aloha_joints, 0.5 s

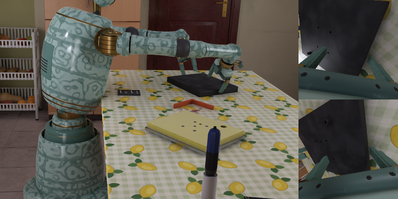R joints 106 31 -100 35 -82 100 -32, 694 -287 56, -1 50 -87, 2 -87 -50, 108. L joints 97 -2 -71 36 119 -89 61, 688 -48 56, 1 -50 -87, -3 87 -50, 110. Torso joints 165. Base. Camera -591 -1933 617, 46 84 -31, 88 -47 4
[1.697, -0.039, -1.242, 0.620, 2.078, -1.553, 1.061, 1.00, 1.853, 0.545, -1.752, 0.613, -1.432, 1.737, -0.567, 0.98, 0.165, 0.000, 0.000, 0.000]

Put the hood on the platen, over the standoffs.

[1.701, -0.105, -1.236, 0.524, 2.067, -1.540, 1.023, 1.00, 1.845, 0.543, -1.741, 0.654, -1.430, 1.698, -0.516, 0.98, 0.165, 0.000, 0.000, 0.000]
